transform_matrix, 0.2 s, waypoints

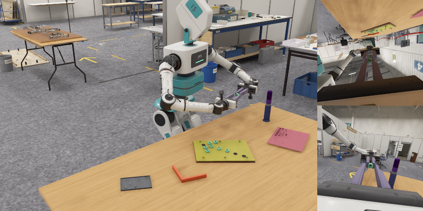R 439 -17 189, -1 100 0, 100 1 0, 36. L 440 20 190, 0 -100 0, 100 0 0, 14. Base. Camera 1215 -1841 925, -57 73 -38, 79 61 -2
right matrix: 0.002 1.000 -0.007 0.439 -0.001 0.007 1.000 -0.017 1.000 -0.002 0.001 0.189; gripper: 0.036
left matrix: 0.000 1.000 -0.004 0.440 -0.003 -0.004 -1.000 0.020 -1.000 0.000 0.003 0.190; gripper: 0.014
base: 0.000 0.000 0.000

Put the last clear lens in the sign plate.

right matrix: 0.001 1.000 -0.006 0.439 0.002 0.006 1.000 -0.009 1.000 -0.001 -0.002 0.189
left matrix: 0.001 1.000 -0.005 0.439 -0.001 -0.005 -1.000 0.020 -1.000 0.001 0.001 0.191; gripper: 0.000
